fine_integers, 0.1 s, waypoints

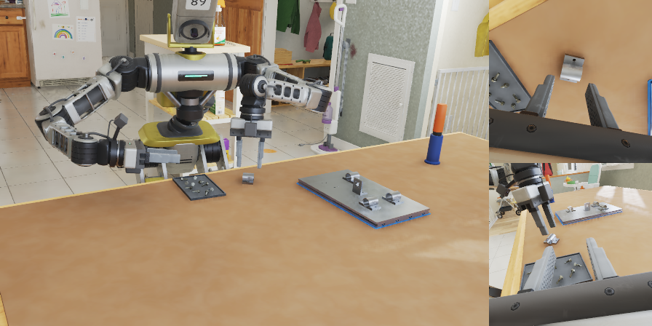R 533 -169 867, 11 99 -10, 99 -9 12, 44. L 484 51 814, 16 -7 -98, 42 91 0, 44. Base. Camera 1709 -435 1285, -88 34 -34, 34 94 4
53309,-16945,86676,-13095,-13268,-13166,4392,48356,5113,81374,6308,28993,-567,4434,0,0,0

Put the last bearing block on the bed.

53313,-16928,86630,-13162,-13231,-13213,4392,48477,5041,80402,6243,29009,-510,4434,-2,1,2
